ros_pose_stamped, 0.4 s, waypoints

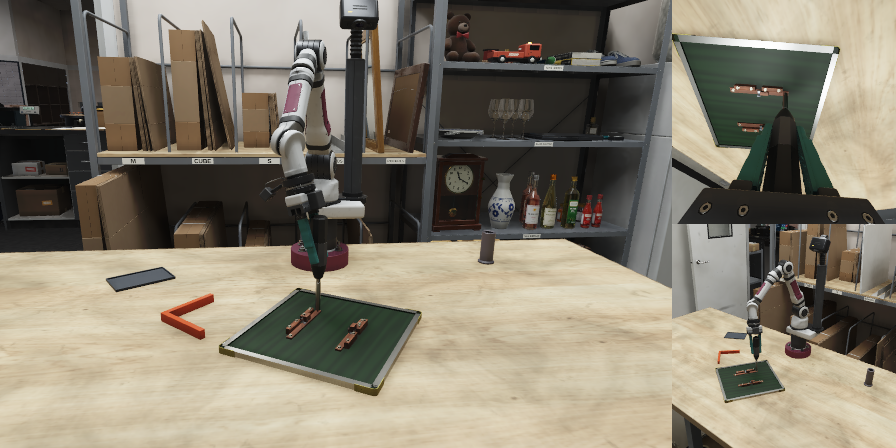R 353 -38 902, 16 25 -96, -84 54 0, 33. Camera 1264 -126 1212, -96 13 -25, 13 99 2
pose: {position: {x: 0.3533, y: -0.0380, z: 0.9016}, orientation: {x: -0.475, y: 0.867, z: 0.072, w: 0.131}}
gripper: {position: 0.0327}

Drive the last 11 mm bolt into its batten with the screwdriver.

pose: {position: {x: 0.3532, y: -0.0379, z: 0.8997}, orientation: {x: -0.475, y: 0.867, z: 0.072, w: 0.130}}
gripper: {position: 0.0014}
